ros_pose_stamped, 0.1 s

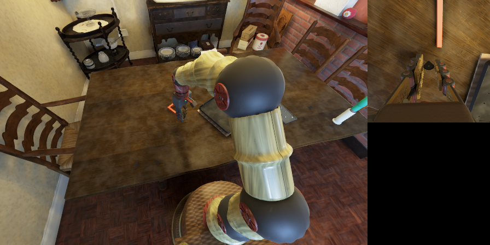R 556 67 843, -1 0 -100, 56 -83 -1, 23. Base. Camera 46 176 1524, 56 -13 -82, -22 -97 0
pose: {position: {x: 0.5565, y: 0.0674, z: 0.8427}, orientation: {x: -0.956, y: -0.295, z: 0.002, w: 0.003}}
gripper: {position: 0.0226}
base: {forward: 0.0000, left: 0.0000, turn_left: 0.000}

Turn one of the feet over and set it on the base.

pose: {position: {x: 0.5689, y: 0.0450, z: 0.8218}, orientation: {x: -0.956, y: -0.292, z: 0.001, w: -0.003}}
gripper: {position: 0.0172}
base: {forward: 0.0000, left: 0.0002, turn_left: 0.000}
